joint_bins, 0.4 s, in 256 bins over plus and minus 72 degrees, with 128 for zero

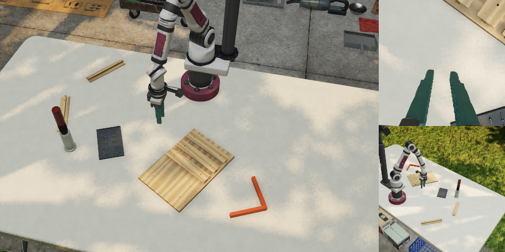R joints 22 23 134 -6 27 61, 261 -104 65, 0 1 -100, 100 -3 0, 26. Camera 1215 227 1241, -62 -14 -77, -23 97 1

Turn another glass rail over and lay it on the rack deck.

162 123 137 129 122 76 83
